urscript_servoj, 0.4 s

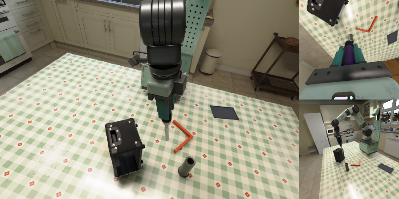R joints 10 27 22 94 1 61 -71, 482 70 348, -3 19 -98, -99 15 6, 30. Camera 764 76 651, -70 -14 -70, -28 95 9
servoj([0.1683, 0.4746, 0.3907, 1.6351, 0.0221, 1.0613, -1.2421])
rq_move(174)

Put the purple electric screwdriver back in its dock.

servoj([-0.0945, 0.5492, 0.3447, 1.5869, -0.1235, 1.0277, -0.9514])
rq_move(255)
